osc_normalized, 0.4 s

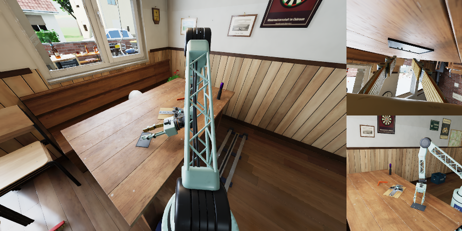R 548 -263 820, 76 57 -33, -61 79 -4, 60. Base. Head -56 37. Camera 29 138 1456, 45 -67 -60, -83 -56 0

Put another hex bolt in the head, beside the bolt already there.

[0.026, 0.148, -0.094, 0.051, -0.004, -0.039, 0.31, 0.000, 0.000, 0.000, 0.000, 0.000]
